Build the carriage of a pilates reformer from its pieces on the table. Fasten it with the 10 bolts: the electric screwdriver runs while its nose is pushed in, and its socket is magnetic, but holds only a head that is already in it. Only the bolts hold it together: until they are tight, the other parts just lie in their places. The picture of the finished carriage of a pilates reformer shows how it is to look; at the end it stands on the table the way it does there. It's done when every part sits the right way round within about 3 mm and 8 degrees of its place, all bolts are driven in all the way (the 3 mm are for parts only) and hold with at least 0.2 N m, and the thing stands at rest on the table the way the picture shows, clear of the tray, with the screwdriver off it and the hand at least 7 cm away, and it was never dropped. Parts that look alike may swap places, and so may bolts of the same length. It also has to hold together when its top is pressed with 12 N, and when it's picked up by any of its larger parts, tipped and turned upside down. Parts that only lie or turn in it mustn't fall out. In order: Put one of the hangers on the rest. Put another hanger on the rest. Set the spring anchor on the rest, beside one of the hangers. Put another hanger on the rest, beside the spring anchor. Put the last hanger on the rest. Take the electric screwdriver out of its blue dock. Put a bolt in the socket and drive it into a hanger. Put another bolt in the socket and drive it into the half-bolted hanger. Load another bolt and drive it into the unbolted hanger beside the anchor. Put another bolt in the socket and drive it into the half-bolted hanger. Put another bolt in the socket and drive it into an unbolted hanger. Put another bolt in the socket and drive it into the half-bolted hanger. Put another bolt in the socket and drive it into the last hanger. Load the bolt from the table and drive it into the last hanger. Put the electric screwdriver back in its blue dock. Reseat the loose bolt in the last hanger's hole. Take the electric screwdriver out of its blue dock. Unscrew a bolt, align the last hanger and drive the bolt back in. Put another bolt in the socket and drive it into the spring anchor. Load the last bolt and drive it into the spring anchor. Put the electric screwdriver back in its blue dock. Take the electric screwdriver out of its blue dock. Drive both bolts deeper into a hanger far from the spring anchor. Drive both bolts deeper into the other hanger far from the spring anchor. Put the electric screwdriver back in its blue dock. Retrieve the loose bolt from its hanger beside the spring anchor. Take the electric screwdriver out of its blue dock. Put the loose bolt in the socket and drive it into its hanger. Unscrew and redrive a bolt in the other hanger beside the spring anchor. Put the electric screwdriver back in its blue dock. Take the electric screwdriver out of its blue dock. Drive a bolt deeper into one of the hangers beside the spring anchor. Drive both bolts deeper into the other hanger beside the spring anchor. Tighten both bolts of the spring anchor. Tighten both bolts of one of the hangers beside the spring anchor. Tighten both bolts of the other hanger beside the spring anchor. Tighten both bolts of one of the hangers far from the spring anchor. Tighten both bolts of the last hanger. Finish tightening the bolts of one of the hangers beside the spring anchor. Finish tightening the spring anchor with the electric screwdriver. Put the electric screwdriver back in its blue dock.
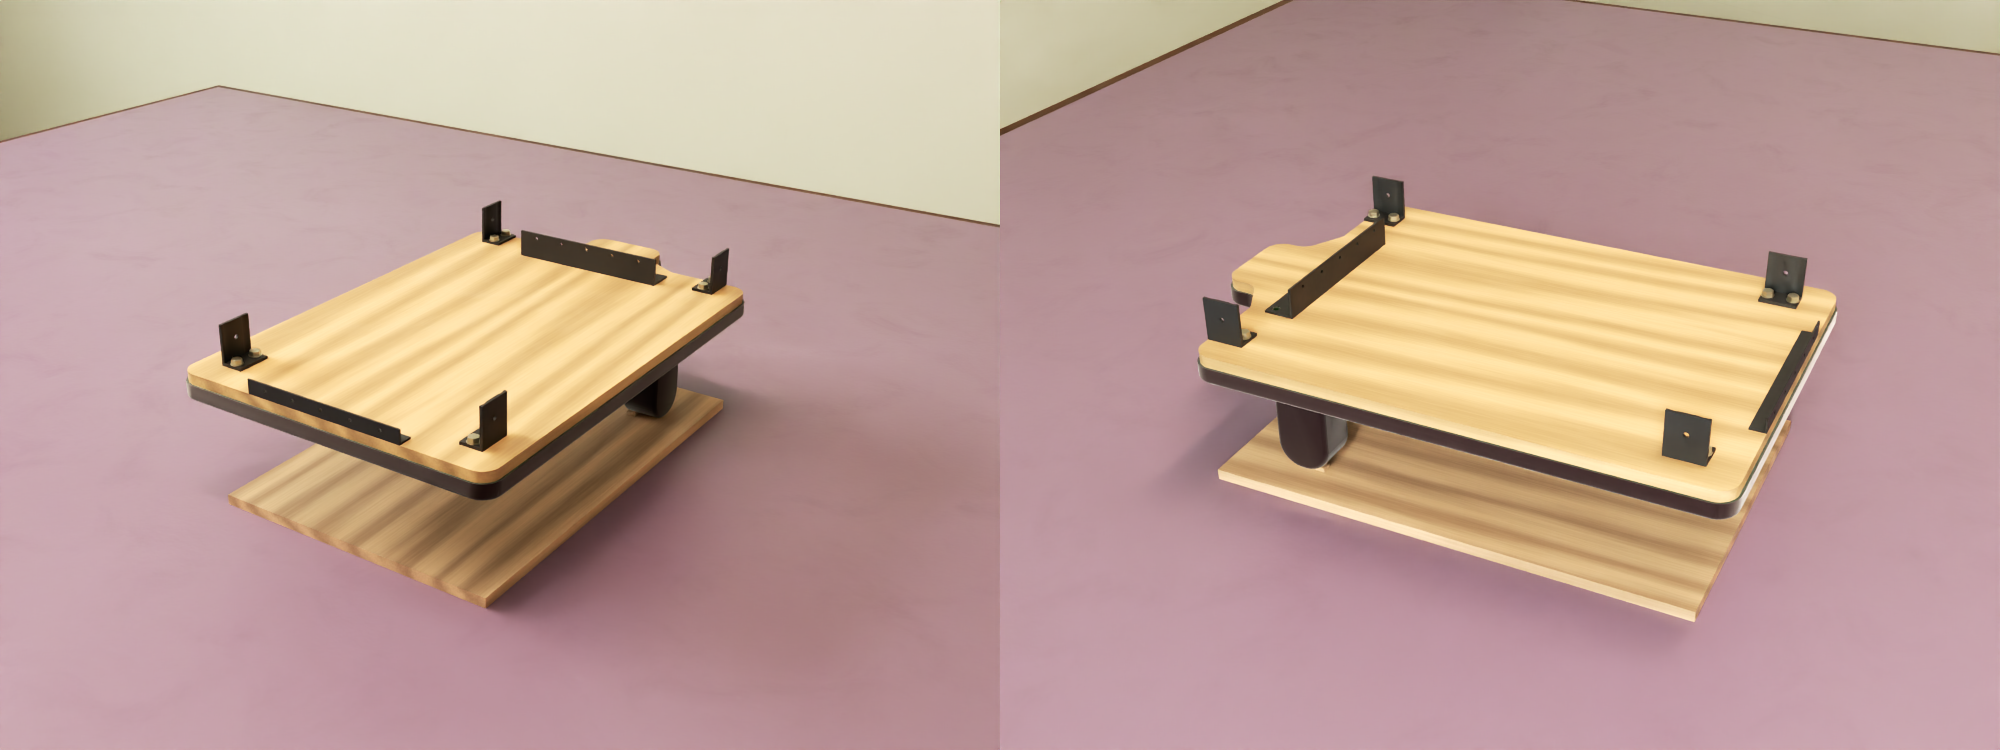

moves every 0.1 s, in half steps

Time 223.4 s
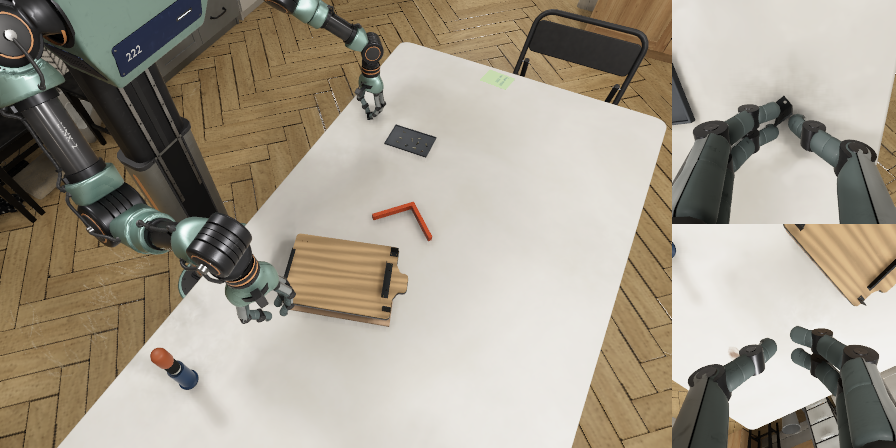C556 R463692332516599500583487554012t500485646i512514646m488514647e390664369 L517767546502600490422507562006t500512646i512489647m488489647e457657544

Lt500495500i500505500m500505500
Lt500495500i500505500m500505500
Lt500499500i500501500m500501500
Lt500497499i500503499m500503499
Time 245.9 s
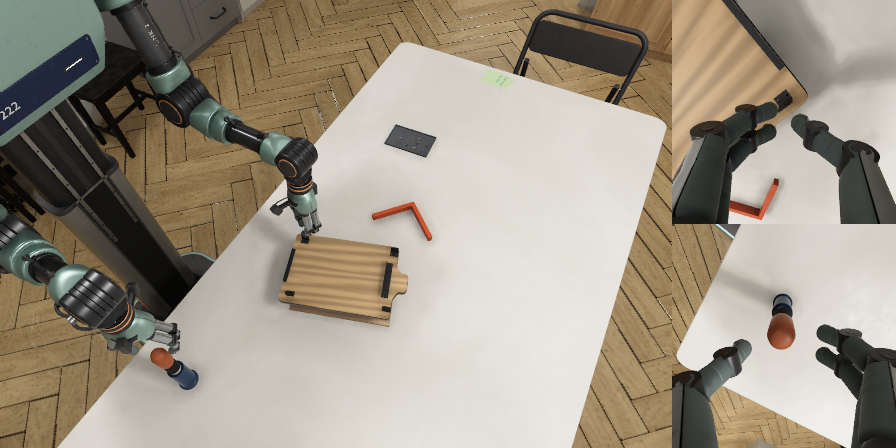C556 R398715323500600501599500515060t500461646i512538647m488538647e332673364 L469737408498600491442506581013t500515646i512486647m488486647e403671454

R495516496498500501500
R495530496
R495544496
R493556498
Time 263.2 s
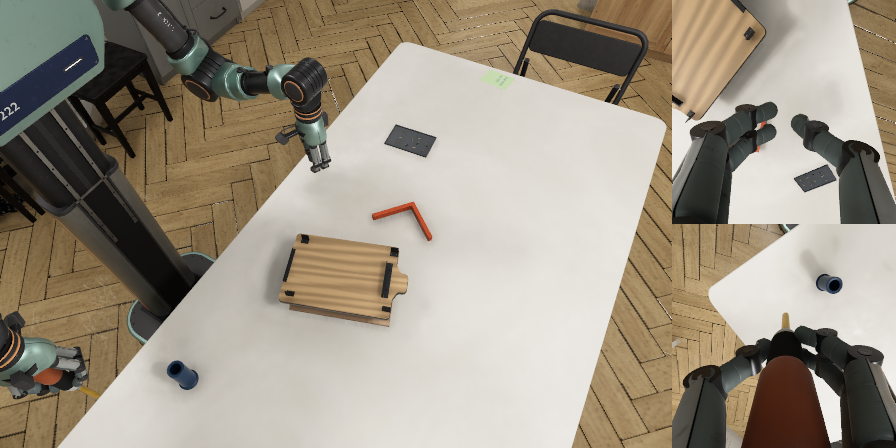C556 R374689301501600500585499553019t500482645i512517646m488518646e299652317 L478701432500600500451500587013t500515646i512486647m488486647e415668473

R487480502502492503500
hold
R497496502
hold
hold
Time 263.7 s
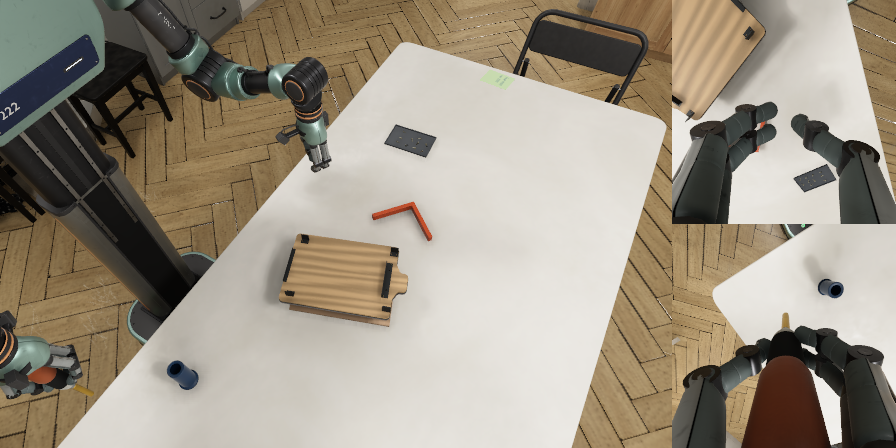C556 R373688301500600501584500555019t500482645i512517646m488518646e297649314 L478701432500600500451500587013t500515646i512486647m488486647e415668473

hold
B500502500
B501507500
B503516500
B505525500
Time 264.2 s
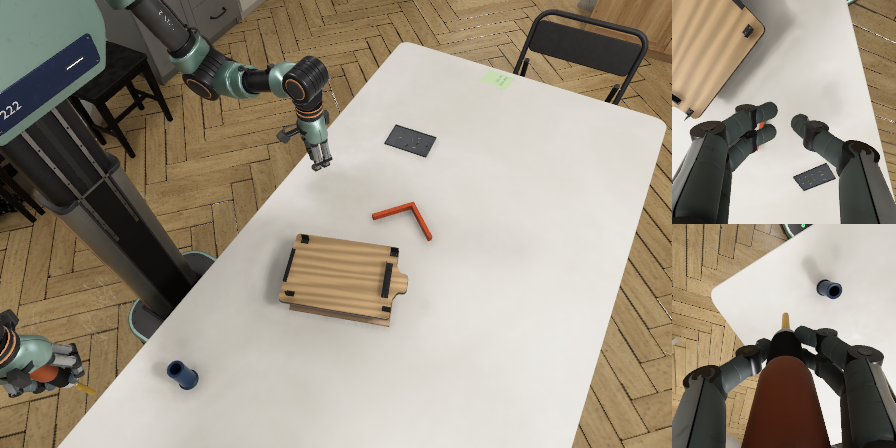C556 R374688302500600501584499555019t500482645i512517646m488518646e299649316 L479701433500600500451500587013t500515646i512486647m488486647e417668475

B506535500
B507543500
B509552500
B510557500
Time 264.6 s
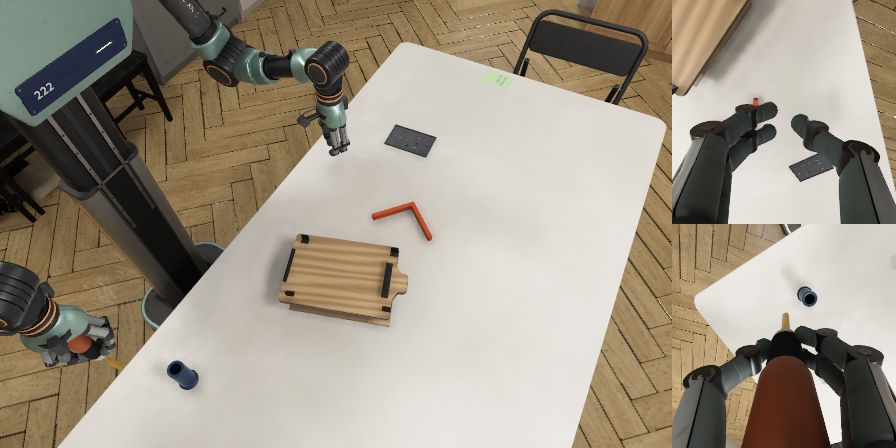C556 R386688315500600501584500555019t500482645i512517646m488518646e311649329 L491701447500600500451500587013t500515646i512486647m488486647e428668488

B511563500
B512567500
B513569500
B513572501
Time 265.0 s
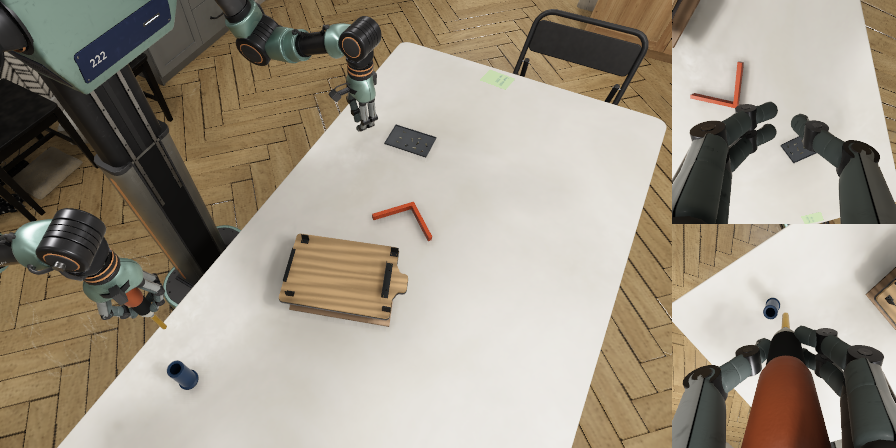C556 R404688336500600501584500555019t500482645i512517646m488518646e328649350 L509701467500600500451500587013t500515646i512486647m488486647e446668509

B513573501
B513573500
B512570500
B512567500
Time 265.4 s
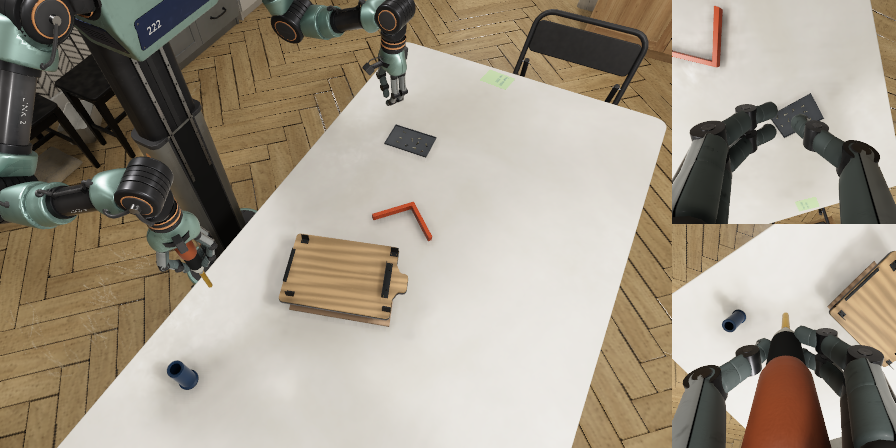C556 R424688359500600501584500555019t500482645i512517646m488518646e348649372 L529702490500600500451500587013t500515646i512486647m488486647e466668532

B511564500
B511559500
Rm500474486 B509552500
B508544500
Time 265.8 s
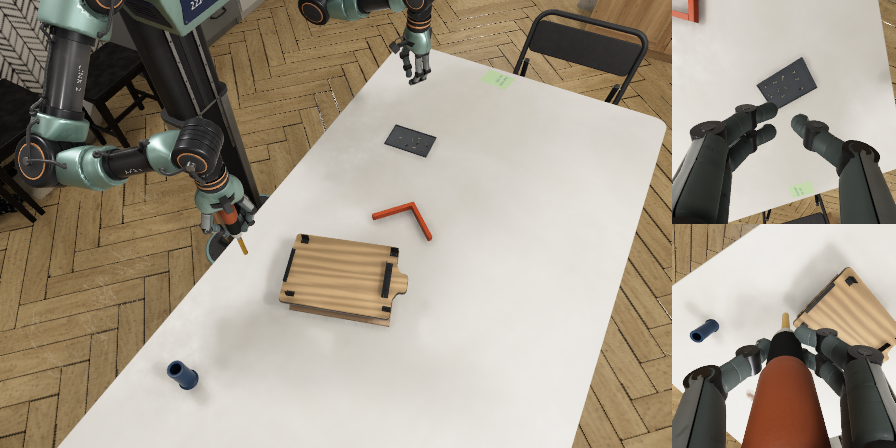C556 R441688378499600501584500555019t500482645i512517646m488517646e364649391 L545702509500600500451500587013t500515646i512486647m488486647e482668550

B506537500
B505528500
B503518500
B502509500
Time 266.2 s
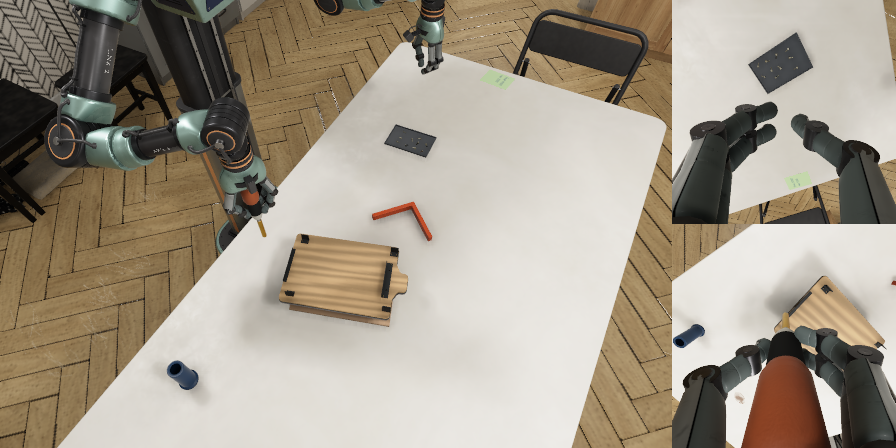C556 R449688388499600501584500555019t500482645i512517646m488517646e373649401 L554702519500600500451500587013t500515646i512486647m488486647e490668560

hold
hold
hold
hold
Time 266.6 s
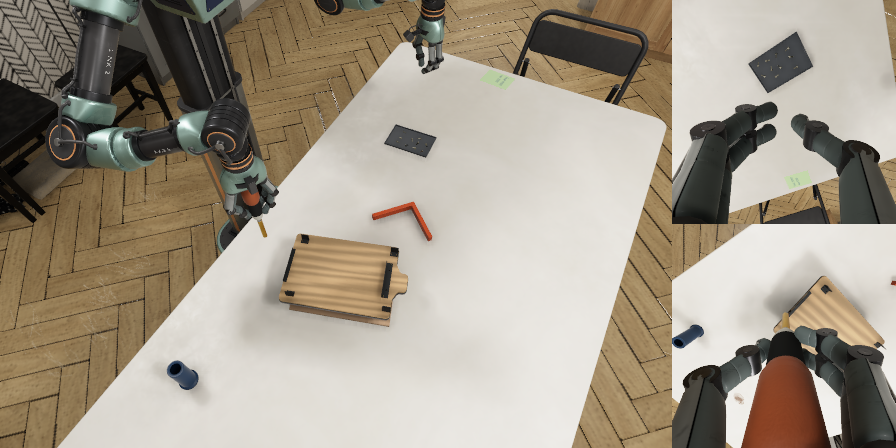C556 R449688387500600501584500555019t500482645i512517646m488517646e373649401 L553701518500600500451500587013t500515646i512486647m488486647e491668560

hold
hold
hold
hold
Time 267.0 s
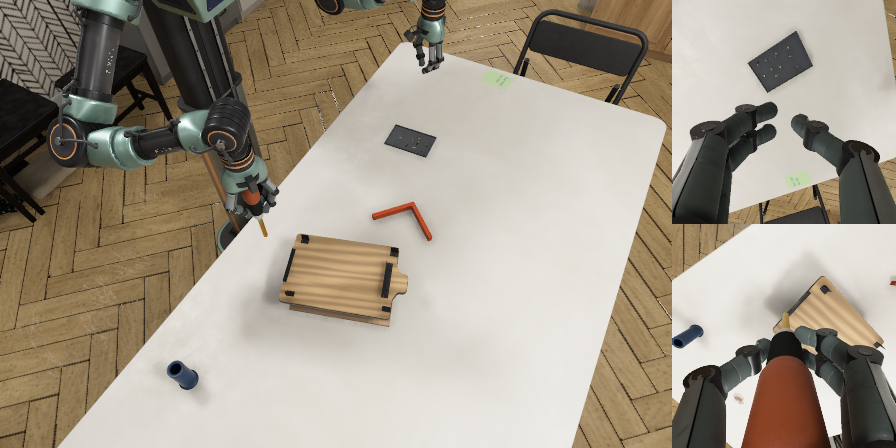C556 R449688388500600501584500555019t500482645i512517646m488517646e373649401 L554702519500600500451500587013t500515646i512486647m488486647e491668560

hold
hold
hold
R498500504 L500502503
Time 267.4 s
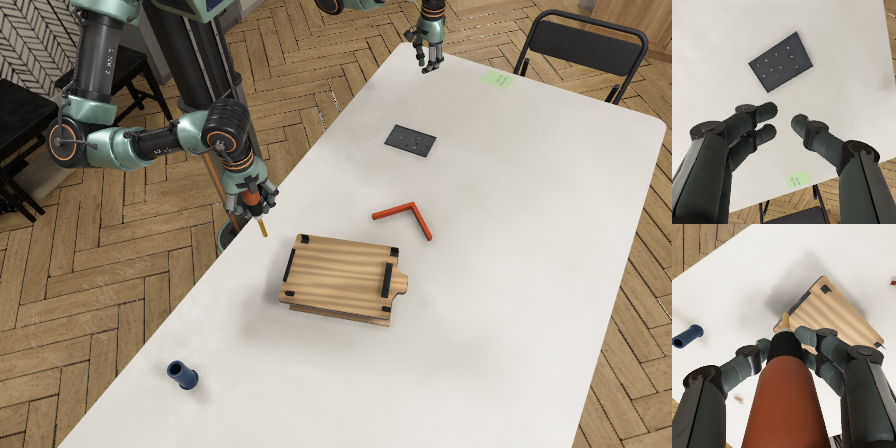C556 R449688387500600501584500555019t500482645i512517646m488517646e373649401 L553701519500600500451500587013t500515646i512486647m488486647e491668560

R500508503e503514500 L500510503e502512499
R498520501e503528500 L500522503e502526499
R498532501e503540498 L497534502e502538499
R498542501e502548499 L498546501e502548499
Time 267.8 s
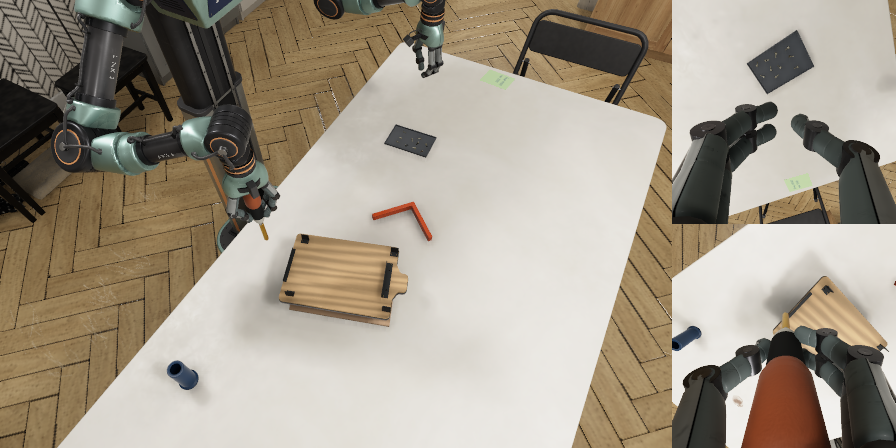C556 R449693388500600501584500555019t500482645i512517646m488517646e373653401 L554706519500600500451500587013t500515646i512486647m488486647e491673560

R500550503e502558499 L498554501e502556499
R498560504e502566499 L500562503e502566499
R497566502e500574497 L500566503e504574499
R497570502e501582492 L498572504e504586499
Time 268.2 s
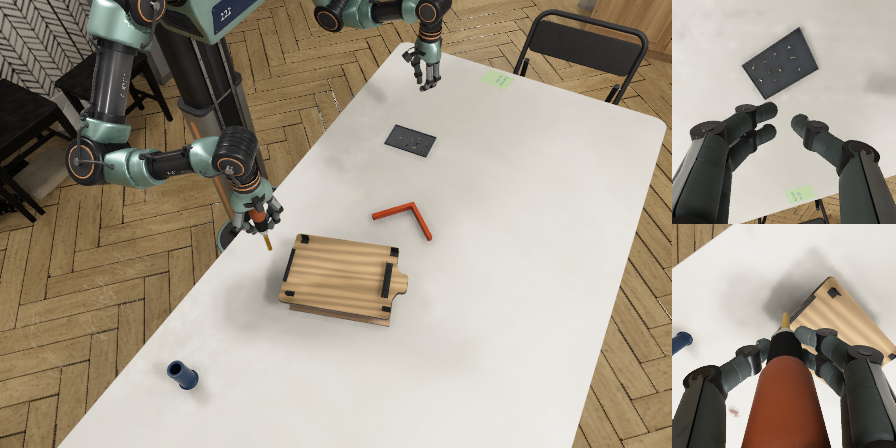C556 R449705388500600501584500555019t500482645i512517646m488517646e373665403 L554719519500600500451500587013t500515646i512486647m488486647e490683560

R500572503e502588486 L497574502e507596500
R500570503e502590479 L498572501e512604499
R500568503e500594473 L498570501e516612501
R498560504e498590464 L500564503e518614501
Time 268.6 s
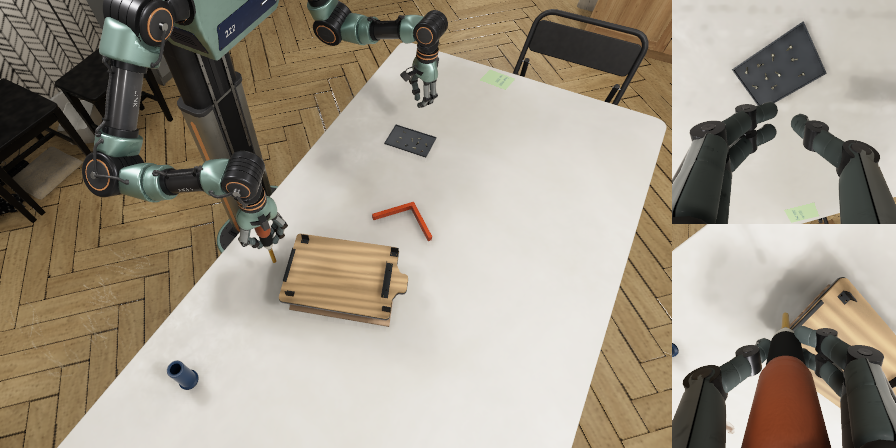C556 R449721387500600502584499555019t500482645i512517646m488517646e374678406 L554734519500600500451500587013t500515646i512486647m488486647e488694560

R498554504e499588458 L498556504e521616502
R498548504e500586456 L498548504e523614501
R500536503e500576453 L498536501e524606502
R498524501e498562454 L500526500e524592502
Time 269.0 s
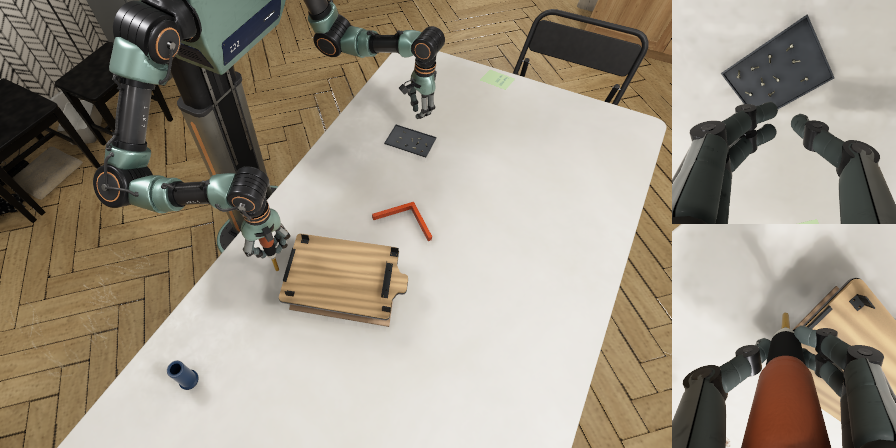C556 R449731388500600502584499555019t500482645i512517646m488517646e374688407 L553745519500600500451500587013t500515646i512486647m488486647e488704560

R497512502t500532483e498546457 L501512502e523576501
Re500532463 L500502503e521556502
R500496503e501520474 Le516538501
hold
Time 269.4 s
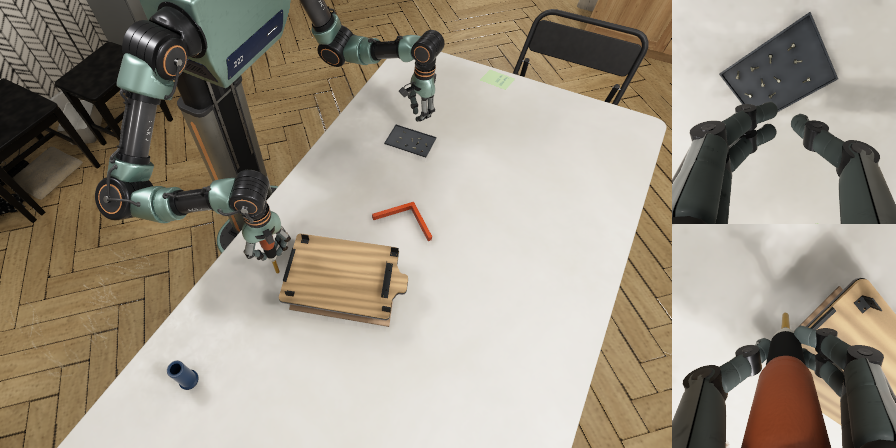C556 R449733388500600501584500555019t500481645i512517646m488517646e373694402 L553746519500600500451500587013t500515646i512486647m488486647e490712560

hold
hold
hold
Lt500506502i500494502m500494502
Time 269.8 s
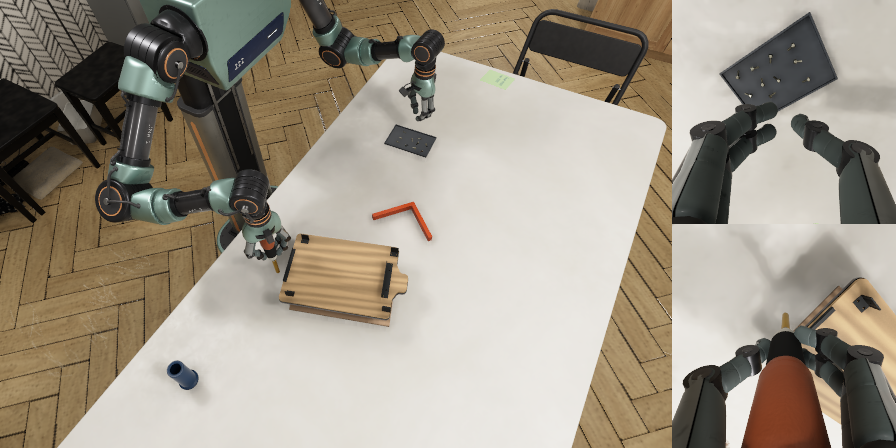C556 R449733388500600501584500555019t500481645i512517646m488517646e373694401 L554746519500600500451500587013t500515646i512486647m488486647e491713560

Lt500523506i500477505m500477505
Lt500544504i500461504m500458504
Lt500552498i500449498m500454499
Li500461495m500461495
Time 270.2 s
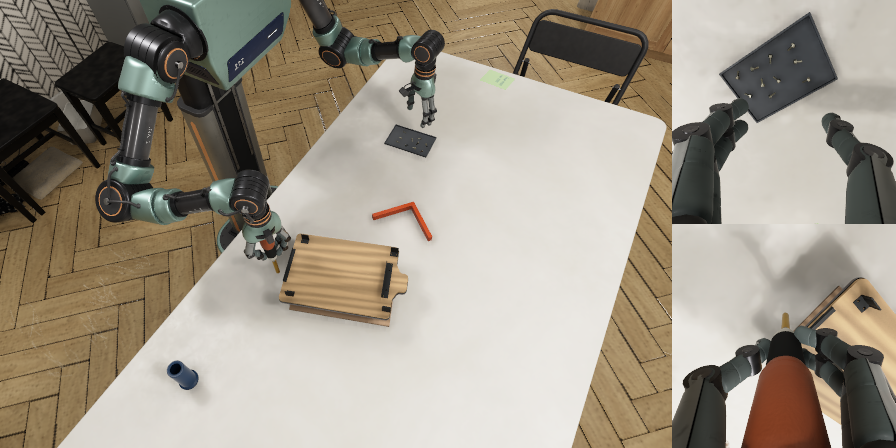C556 R449733388500600501584500555019t500482645i512517646m488517646e373694401 L554746519500600500451500587088t500555651i512450652m488449652e491713560

Lt500521494i500476495
Li500490497
hold
Lt500501499
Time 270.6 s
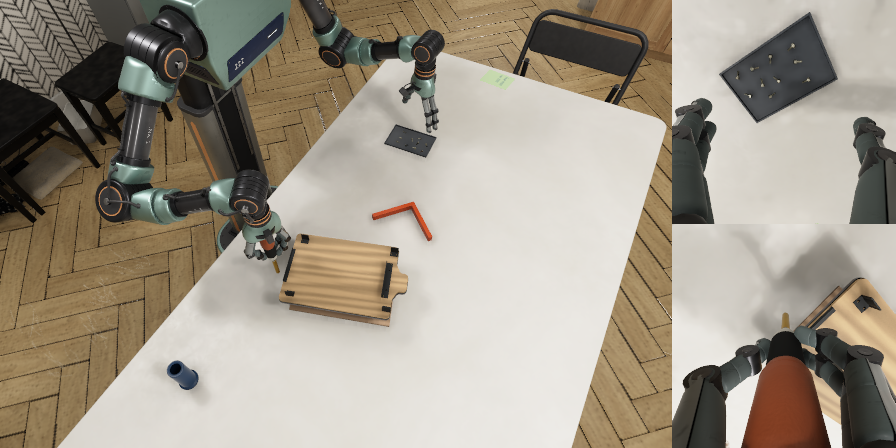C556 R449733388500600501584500555019t500482645i512517646m488517646e373694401 L554746519500600500451500587126t500575646i512427647m488427647e491713560

Lt500496500i500504500m500503500
L499498498t500488500i500512500m500511500
L499498496t500488500
L497498492499502498500t500490499i500510499m500510499
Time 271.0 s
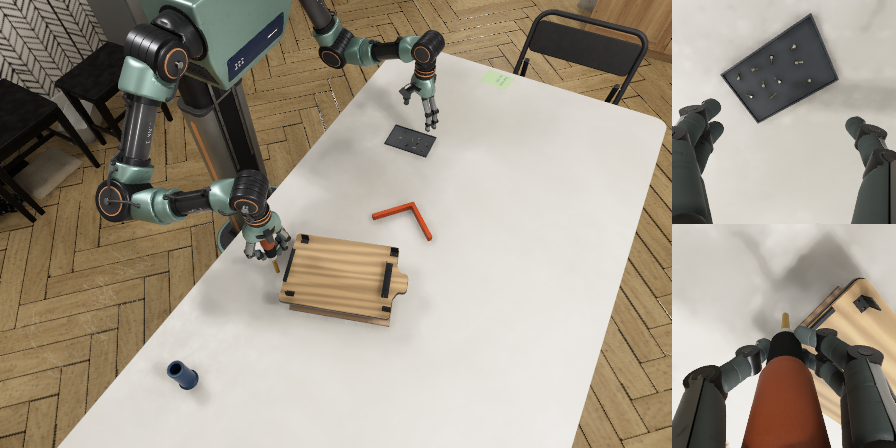C556 R449733388500600501584500555019t500482645i512517646m488517646e373694401 L554746518500600500451500587112t500565646i512437647m488436648e491713559

L496500491t500493499i500510499m500509499
Rm500473486 Lt500494500i500511500m500510500
Lt500494500i500512500m500511500
Lt500494500i500512498m500512500
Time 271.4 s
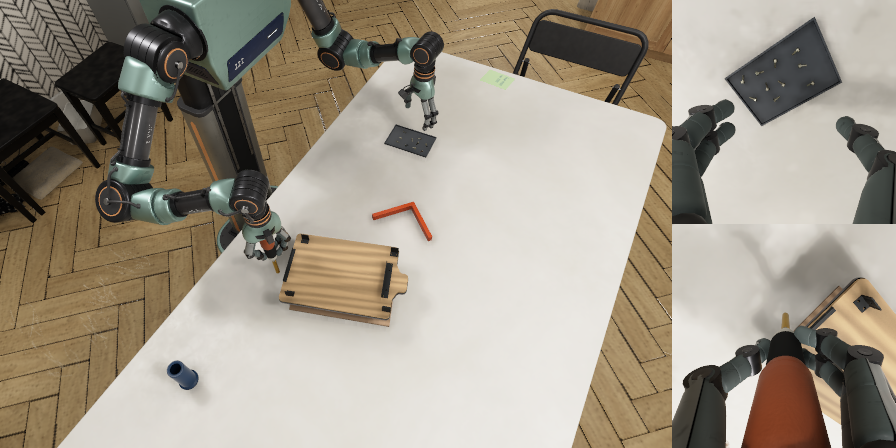C556 R449733388500600501584500555019t500481645i512517646m488517646e373694401 L553746517501600500452501588092t500557646i512449647m488447647e490713558

Lt500493500i500512494m500511496
Lt500492500i500513488m500511491
Lt500491499i500512486m500513484
Lt500491496i500511490m500511488
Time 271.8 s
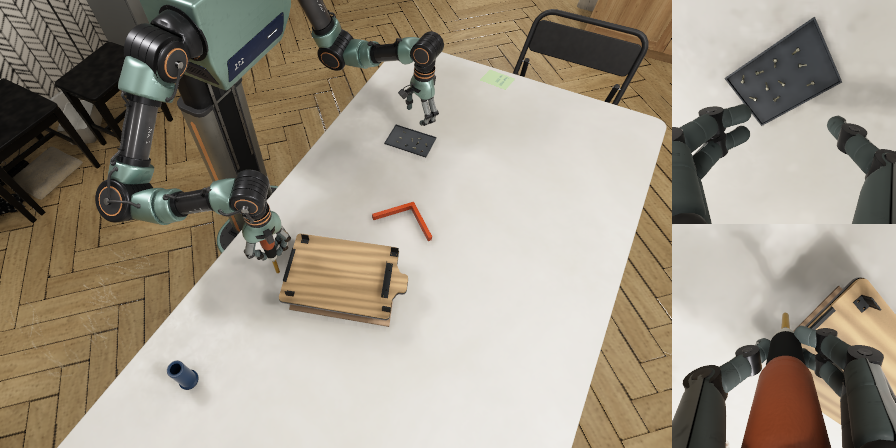C556 R449733388500600501584500555019t500481645i512517646m488517646e373694401 L553746517501600500452501588066t500548645i512466636m488464638e490713558

Lt500491492i500510495m500511492
Lt500491489i500509499m500510498
Lt500488487i500513499m500511499
Lt500490492i500512500m500512500
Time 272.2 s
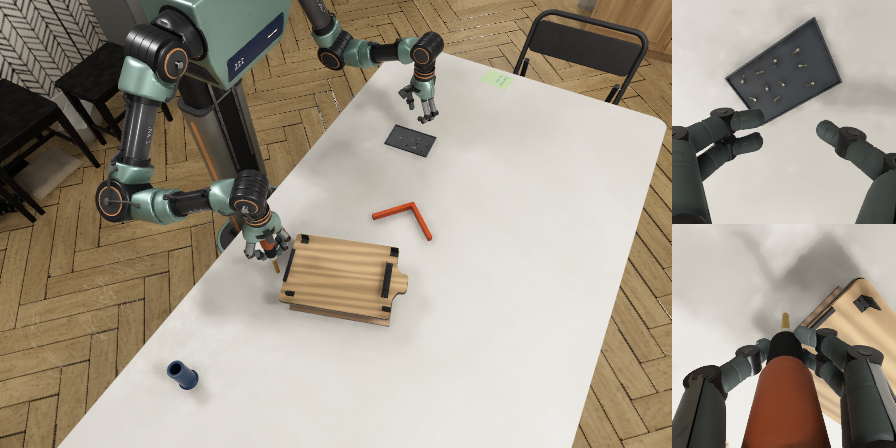C556 R449733388500600501584500555019t500481645i512517646m488517646e373694401 L553746517501600500452501588041t500535634i512478631m488476631e490713558

Lt500492496i500505500m500507500
Lt500494499i500504500m500505500
Lt500495500m500504500
Lt500492500
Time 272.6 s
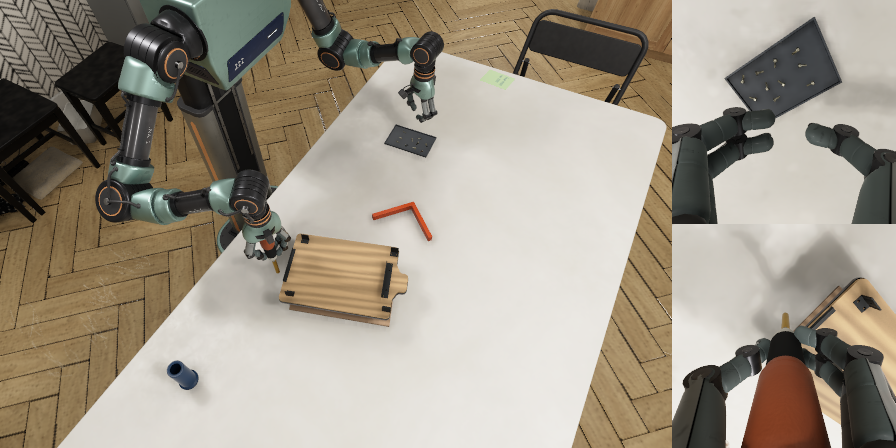C556 R449733388500600501584500555019t500481645i512517646m488517646e373694401 L553746517501600500452501588024t500526630i512485631m488484631e490713558

hold
Lt500494500
Lt500495500
Lt500495500
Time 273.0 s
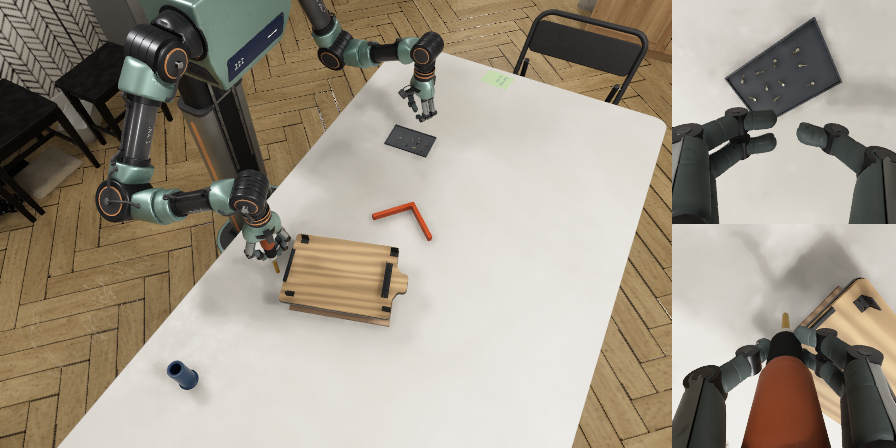C556 R449733388500600501584500555019t500481645i512517646m488517646e373694401 L553746517501600500452501588015t500518630i512486631m488486631e490713558

Lt500499499i500502499m500501499
Lt500497497i500504498m500504498
Lt500498500i500501500m500499500
Li500499501m500499501
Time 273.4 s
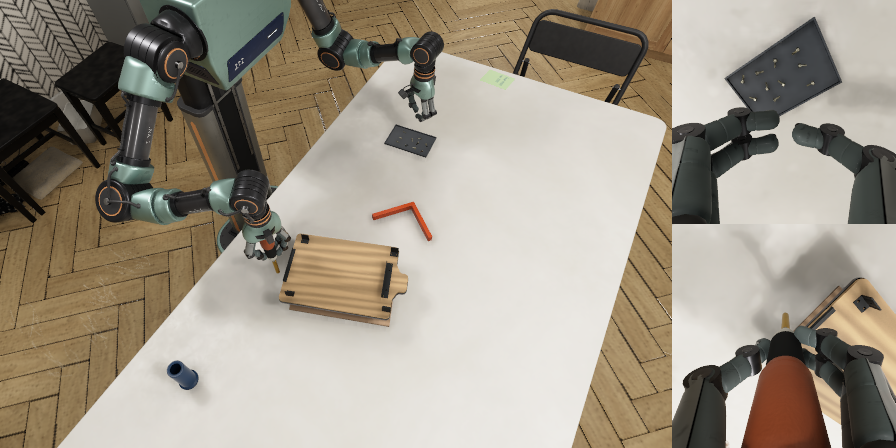C556 R449733388500600501584500555019t500481645i512517646m488517646e373694401 L553746517501600500452501588010t500515629i512488630m488488630e490713558

Li500498501m500498501
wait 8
L497500502
L492508499
L482518496500498500500
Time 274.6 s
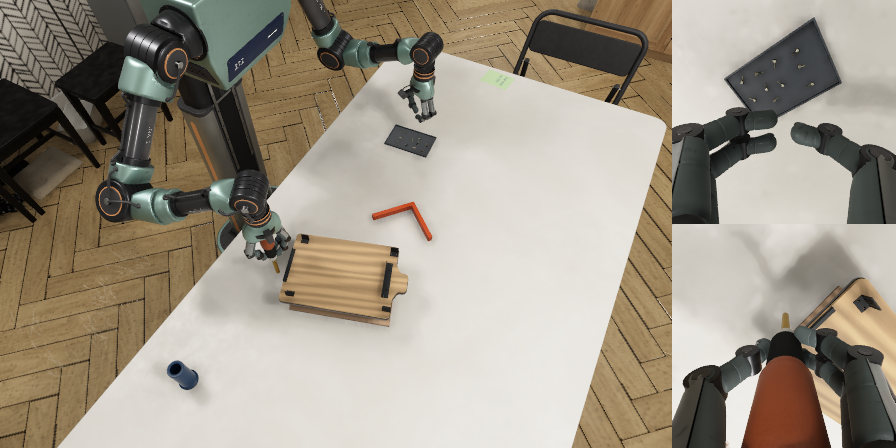C556 R449733388500600501584500555019t500481645i512517646m488517646e373694401 L553747517501600500452501588011t500514630i512487631m488487631e489714558

L470532493500496500500
L458544491500494500500
L450550490500494500500
L453546490500494500500
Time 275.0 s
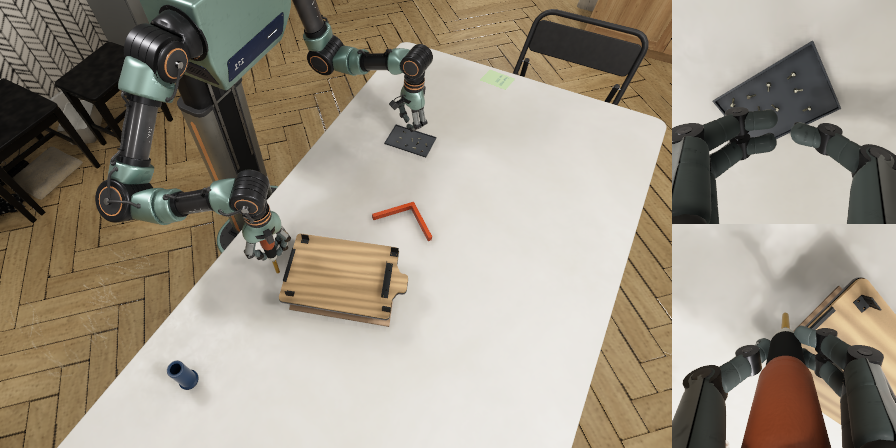C556 R449733388500600501584500555019t500481645i512517646m488517646e373694401 L545756514500600500449500586011t500514630i512487631m488487631e480716556

L465532493
L479520498500498500500
L490508500
hold
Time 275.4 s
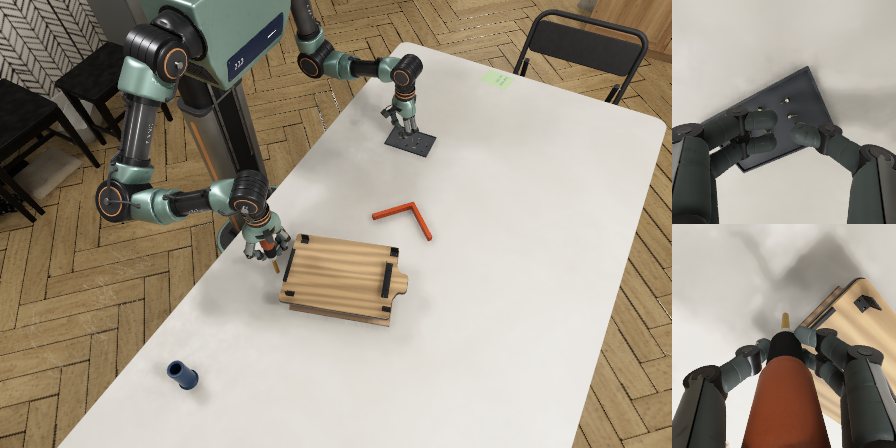C556 R449733388500600501584500555019t500481645i512517646m488517646e373694401 L540761513501600500447500585011t500514630i512487631m488487631e474718555

hold
hold
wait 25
L500506503
L498518501
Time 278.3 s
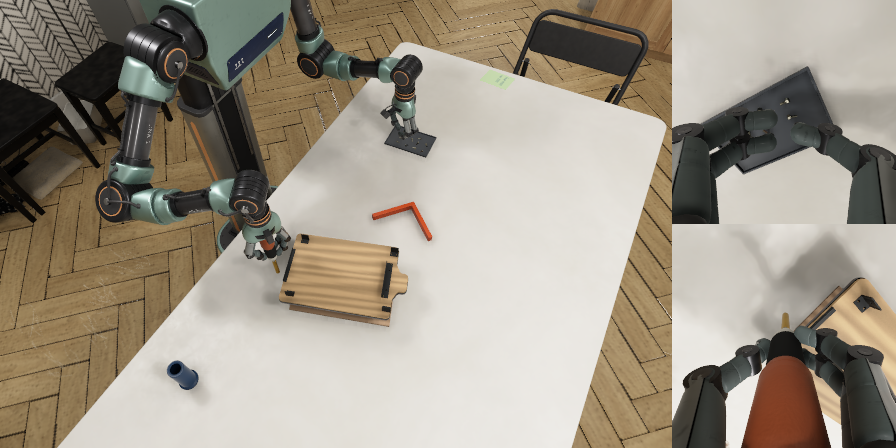C556 R449733388500600501584500555019t500481645i512517646m488517646e373694401 L540761513501600500447500585011t500514630i512487631m488487631e474718555

L498530501
L500540500499500498500
L500538500
L498530501
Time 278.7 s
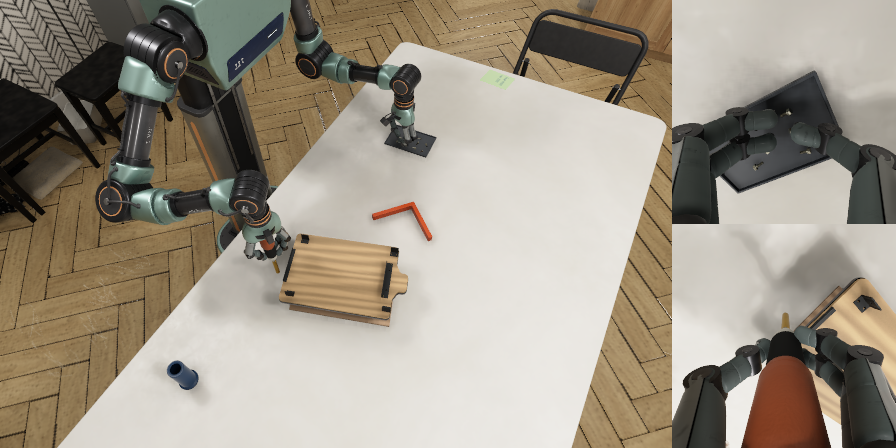C556 R449733388500600501584500555019t500481645i512517646m488517646e373694401 L540769513501600500447501585011t500514630i512487631m488487631e473718554

L498522501
L500516503
L500510503
L500506503
